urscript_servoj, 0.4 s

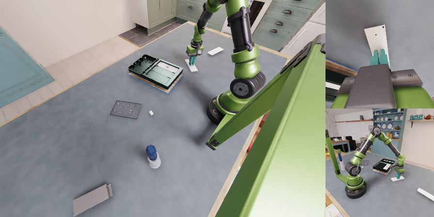R joints 10 37 -28 106 11 50 -29, 352 -222 21, 0 0 -100, -58 -82 0, 7. Camera 27 448 533, 36 -41 -84, -75 -67 0
servoj([0.1804, 0.6406, -0.4826, 1.8574, 0.1920, 0.8664, -0.5057])
rq_move(236)

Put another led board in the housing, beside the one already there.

servoj([0.0606, 0.4896, -0.5072, 1.8657, 0.0374, 1.0035, -0.4959])
rq_move(255)
